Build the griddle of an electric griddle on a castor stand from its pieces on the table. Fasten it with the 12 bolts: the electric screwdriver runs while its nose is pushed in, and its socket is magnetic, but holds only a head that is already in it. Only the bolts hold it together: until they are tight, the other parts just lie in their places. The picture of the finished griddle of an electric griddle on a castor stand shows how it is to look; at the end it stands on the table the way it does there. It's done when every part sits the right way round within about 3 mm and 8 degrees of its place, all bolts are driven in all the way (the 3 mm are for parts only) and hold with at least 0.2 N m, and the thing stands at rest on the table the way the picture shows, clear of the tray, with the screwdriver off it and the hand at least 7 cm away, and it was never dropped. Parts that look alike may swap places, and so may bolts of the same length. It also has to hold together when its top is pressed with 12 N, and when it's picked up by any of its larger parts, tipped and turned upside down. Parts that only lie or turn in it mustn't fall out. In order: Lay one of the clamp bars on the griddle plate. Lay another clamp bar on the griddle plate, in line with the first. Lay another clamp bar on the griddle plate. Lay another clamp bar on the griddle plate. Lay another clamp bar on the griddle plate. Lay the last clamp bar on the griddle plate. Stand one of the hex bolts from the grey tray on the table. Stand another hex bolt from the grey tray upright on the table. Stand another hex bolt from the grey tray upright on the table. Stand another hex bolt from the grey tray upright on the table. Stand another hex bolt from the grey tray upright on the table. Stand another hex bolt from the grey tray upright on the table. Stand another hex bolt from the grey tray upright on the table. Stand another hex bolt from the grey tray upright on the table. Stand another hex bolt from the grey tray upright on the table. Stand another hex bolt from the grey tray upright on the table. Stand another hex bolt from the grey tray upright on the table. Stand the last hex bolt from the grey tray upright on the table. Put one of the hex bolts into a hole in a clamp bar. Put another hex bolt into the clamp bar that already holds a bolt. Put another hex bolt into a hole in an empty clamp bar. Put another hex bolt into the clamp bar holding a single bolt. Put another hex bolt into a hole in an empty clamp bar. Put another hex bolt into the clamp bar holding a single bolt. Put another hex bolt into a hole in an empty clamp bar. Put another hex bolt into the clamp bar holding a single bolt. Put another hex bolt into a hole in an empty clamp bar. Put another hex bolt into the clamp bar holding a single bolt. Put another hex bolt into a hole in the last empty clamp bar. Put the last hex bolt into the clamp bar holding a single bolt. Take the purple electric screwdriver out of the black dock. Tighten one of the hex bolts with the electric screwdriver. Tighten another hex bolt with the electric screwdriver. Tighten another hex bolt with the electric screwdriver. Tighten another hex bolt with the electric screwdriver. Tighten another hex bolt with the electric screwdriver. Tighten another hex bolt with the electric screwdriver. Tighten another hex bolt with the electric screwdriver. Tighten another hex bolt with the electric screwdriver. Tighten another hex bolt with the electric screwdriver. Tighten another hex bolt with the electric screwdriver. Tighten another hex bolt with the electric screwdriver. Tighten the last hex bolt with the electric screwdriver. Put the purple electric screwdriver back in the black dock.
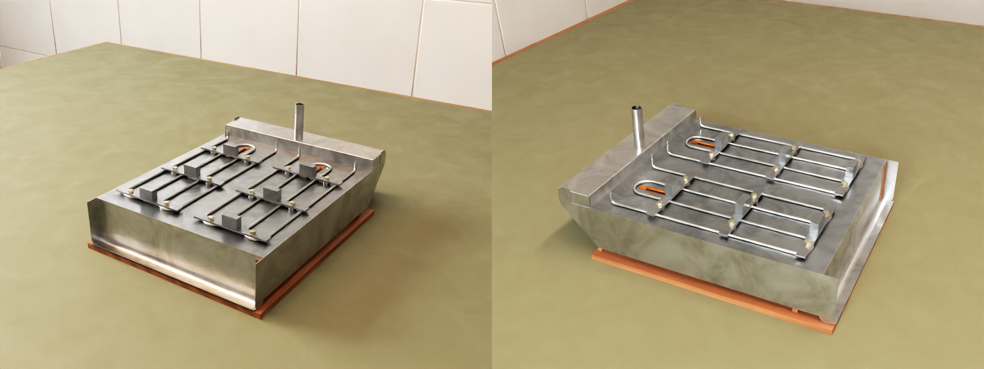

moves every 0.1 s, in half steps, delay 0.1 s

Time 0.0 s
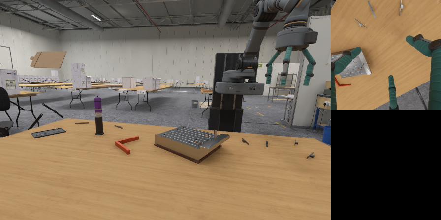C511 R618504409500600500598500480128e622415467

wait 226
R500504500
R500514500e500514500
R500526500e500528500
R500536500e500540500
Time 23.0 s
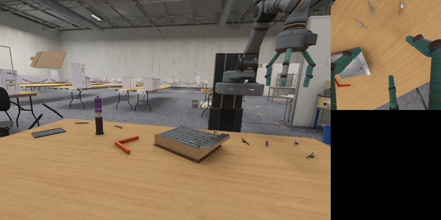C511 R618506410500600500598500480128e622416466

R500546500e500548500
R500556500e500556500
R500562500e499564502
R500566500e499574504
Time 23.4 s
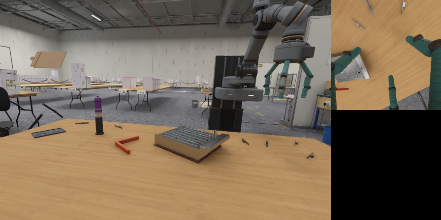C511 R618518409500600500598500480128e622426466

R500568500e498582506
R500566500e497590510
R500564500e495596514
R502560501e492598517
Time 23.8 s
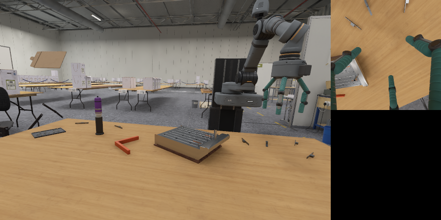C511 R618534409501600501598499480128e623440464

R502554501e492598521
R502546501e490594523
R500534500e488586523
R500522500e486574522
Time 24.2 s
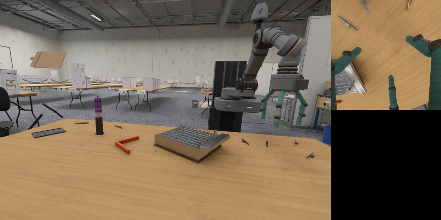C511 R618544409501600501598499480128e623448464

R499510502e487558520
Re492542517
hold
hold
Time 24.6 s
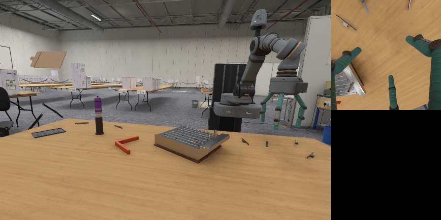C511 R618546409500600500598500480128e622456466

hold
hold
hold
hold
R504504505
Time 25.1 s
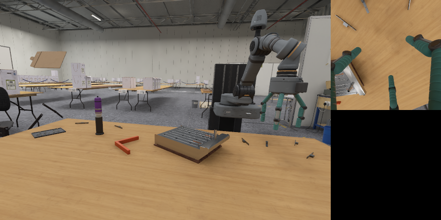C511 R618546409500600500598500480128e622457466

R506508512500498500460
R514516525500496500460
R520524540500496500460
R526532555500494500460
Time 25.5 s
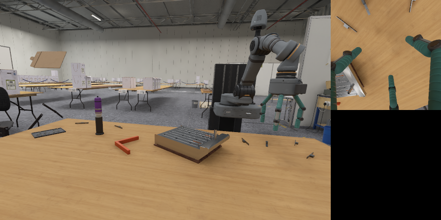C511 R620549413501600500598500482118e624455470

R534538568500492500460
R538544579500490500460
R540546583502490501466
R539546582502492501500
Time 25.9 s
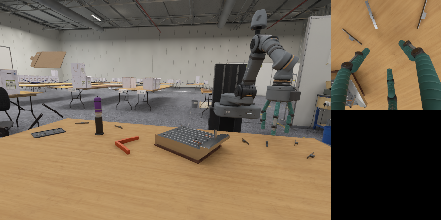C511 R628558429500600499599500489082e629451479

R538544579501492498500
R534538568501492498500
R526530555503492500500
R518524539
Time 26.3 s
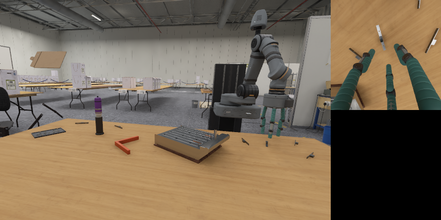C511 R636567445500600499600500495061e633449485

R511520526
R505516514500498500500
R502510504
R500506500
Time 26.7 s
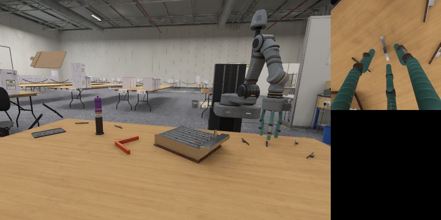C511 R638571450500600500600500497061e635449484

hold
hold
hold
hold
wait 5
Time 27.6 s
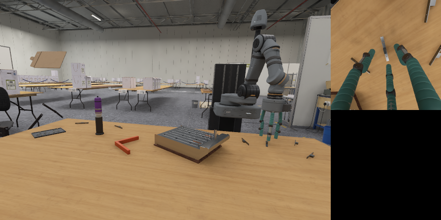C511 R638571450500600500600500497061e635449484

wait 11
R500502500500500500461
R499508502
R499514502502500501500
R499518502
R500520500500498500500
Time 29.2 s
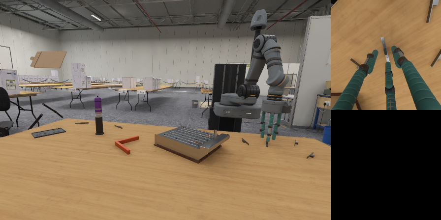C511 R638574450500600501600500497035e635450481

R499520502
R499518502
R500514500
R500510500
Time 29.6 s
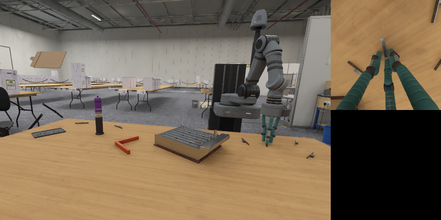C511 R638578450500600501600500498022e635452477

hold
hold
R500500500
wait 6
R500500500502500501478
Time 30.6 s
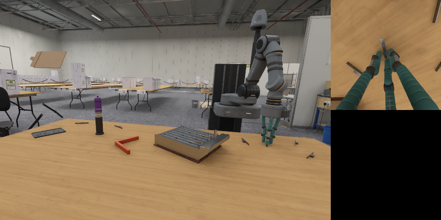C511 R637579450500600501600500498022e635452476

hold
hold
hold
hold
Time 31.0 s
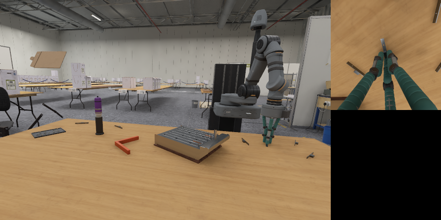C511 R637579450499600501600501498011e636452476

hold
hold
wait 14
R500496500
R500488500
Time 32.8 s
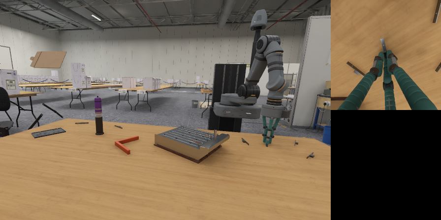C511 R637579450499600501600501498010e636452476

R500480500
R499472502
R499462502
R500454500
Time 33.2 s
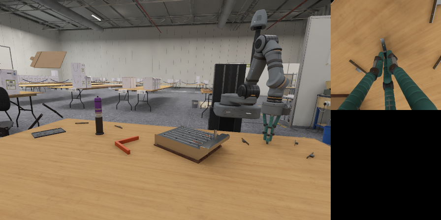C511 R637573450499600501600501498010e635450483

R500444500
R498436499500502500500
R494438498501508498500
R488450499503514500500
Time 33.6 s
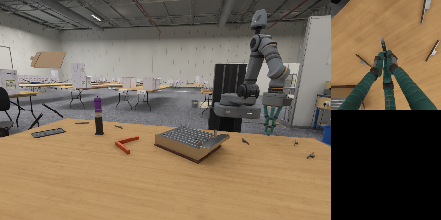C511 R637562450500600500600500497010e634447492

R482468497502520501500
R476482495500526500500
R471492496500534500500
R466498495500536500500
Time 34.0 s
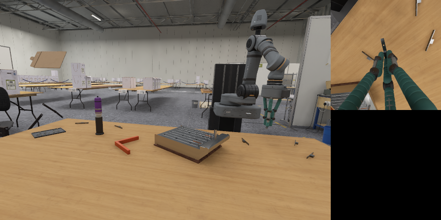C511 R633554449500600501598500479010e631447497

R465500494499538502500
R466500495499538502500
R466500495502536501500
R466502495502536501500
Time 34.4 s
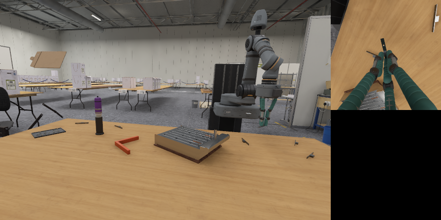C511 R625554448500600501588500452010e629447496

R466502495499538502500
R466500495499538502500
R466500495499536502500
R465500496499536502500
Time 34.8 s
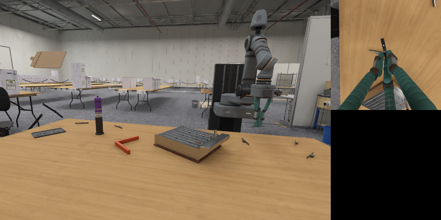C511 R618554447500600501571501429010e627447494

R465500496500538500500
R465498496500538500500
R466500495499536502500
R468500496499536502500
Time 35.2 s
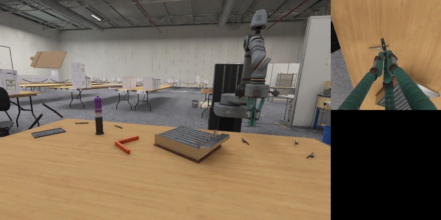C511 R610554446500600501547500412010e624447492

R468500496500538500500
R465500496500538500500
R464500495500536500500
R466500495499536502500
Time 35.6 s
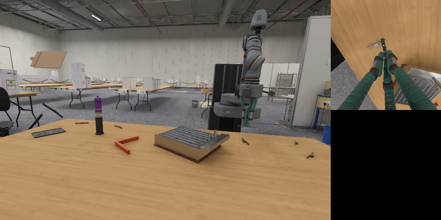C511 R602554445501600500520500402010e620448490

R468498493499538502500
R466500495499538502500
R465500496500536500500
R465500496500536500500
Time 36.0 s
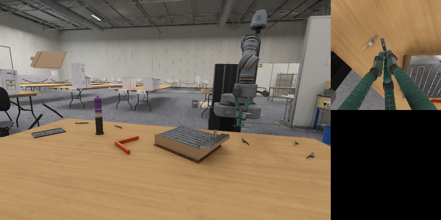C511 R596554444500600500495500400010e618448489

R466500495500538500500
R466500495499538502500
R466500495499536502500
R466500495500536500500
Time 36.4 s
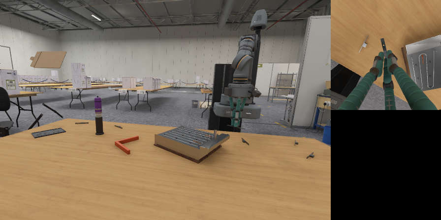C511 R587554443500600500464500407010e613449486

R466500495500538500500
R466500495500538500500
R466500495499536502500
R466500495499536502500
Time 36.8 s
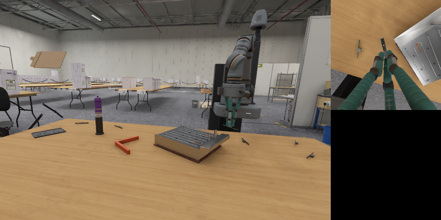C511 R581554442501600500441500419010e610450484

R465500496500538500500
R466498495500538500500
R466500495500536500500
R466500495499536502500
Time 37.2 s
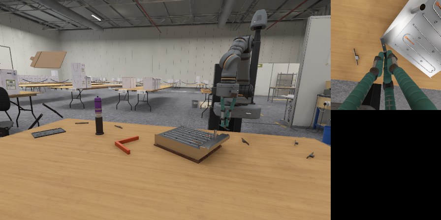C511 R572554441501600500419500442010e604452481

R468500496499538502500
R467500498500538500500
R465500496500536500500
R464500495500536500500
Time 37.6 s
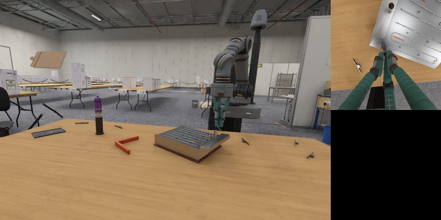C511 R565554440500600500405500468010e600454479

R466500495500538500500
R466500495499538502500
R468500496499536502500
R468500496500534500500
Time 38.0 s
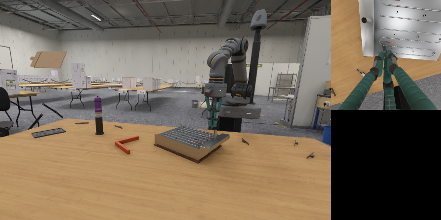C511 R558554439500600500400500496010e595456477

R472500497500530500500
R478500496500524500500
R485506496499516502500
R491514498499510502500
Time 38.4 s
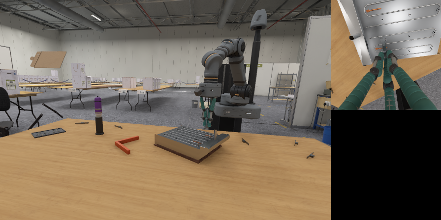C511 R552554438500600500401500517010e591458476

R497520500
R500524500
R500520500
R500514500
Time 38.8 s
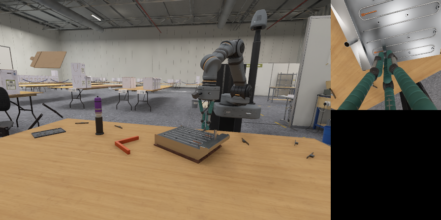C511 R551559438500600499402500520010e590460475

R500508500
hold
hold
hold
